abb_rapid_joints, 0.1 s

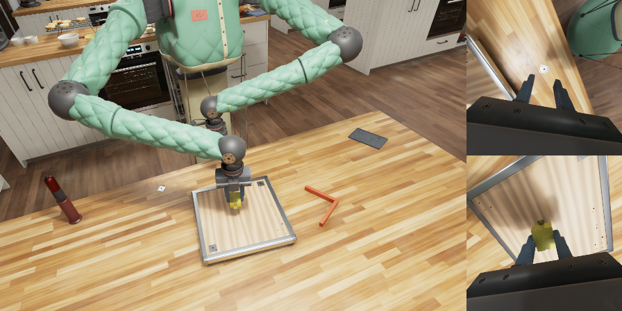R joints 70 39 -93 97 -108 76 79, 765 -159 102, -1 0 -100, 33 94 -1, 36. L joints 78 13 -113 114 68 -72 -25, 502 -130 98, 0 0 -100, -74 67 0, 38. Torso joints 814. Base. Camera 1390 -357 821, -74 24 -63, 36 93 -7
T_ROB_R: MoveAbsJ [69.9,39.2,-93.4,96.6,-108.0,76.3,79.3], vmax, fine, tool0;
T_ROB_R: g_MoveTo 35.8;
T_ROB_L: MoveAbsJ [78.4,13.1,-113.3,113.6,67.6,-71.8,-25.4], vmax, fine, tool0;
T_ROB_L: g_MoveTo 38.4;
Set_torso [813.9];
Set_base [0.0,0.0,0.0];

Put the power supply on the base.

T_ROB_R: MoveAbsJ [70.5,34.2,-94.4,93.8,-107.8,76.3,73.6], vmax, fine, tool0;
T_ROB_R: g_MoveTo 26.0;
T_ROB_L: MoveAbsJ [78.2,13.1,-113.4,113.5,67.4,-71.8,-25.4], vmax, fine, tool0;
Set_torso [815.9];
